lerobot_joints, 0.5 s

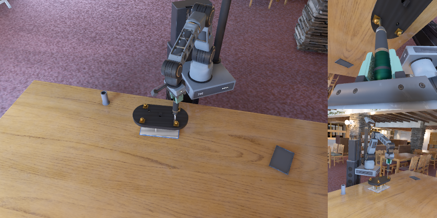R joints 46 17 95 6 78 28, 364 -289 293, -5 19 -98, -97 -24 0, 30. Torso joints 480. Base. Camera 1112 -624 1088, -64 23 -73, 33 94 1
{"j1.pos": 45.9, "j2.pos": 17.2, "j3.pos": 95.3, "j4.pos": 5.8, "j5.pos": 77.8, "j6.pos": 28.4, "grip.pos": 32, "t1.pos": 480.0, "forward.pos": 0.0, "left.pos": 0.0, "turn_left.pos": 0.0}

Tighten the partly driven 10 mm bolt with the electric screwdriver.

{"j1.pos": 45.9, "j2.pos": 17.7, "j3.pos": 95.5, "j4.pos": 5.7, "j5.pos": 77.3, "j6.pos": 28.4, "grip.pos": 0, "t1.pos": 479.7, "forward.pos": 0.0, "left.pos": 0.0, "turn_left.pos": 0.0}
